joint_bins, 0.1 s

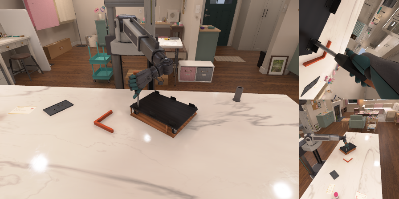R joints -30 76 151 -75 -87 18, 661 112 200, -14 -96 -26, 99 -12 -8, 0, tips 65 96 79, 21 40 85, 5 32 79, -11 31 75, -28 38 72. Torso joints 685. Base. Camera 1412 296 573, -85 -8 -52, -9 100 -1

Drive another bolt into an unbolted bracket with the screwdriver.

128 129 128 128 128 127 0 128 128 128 128 128 128 128 128 128 128 128 128 128 128 128 128 128 128 128
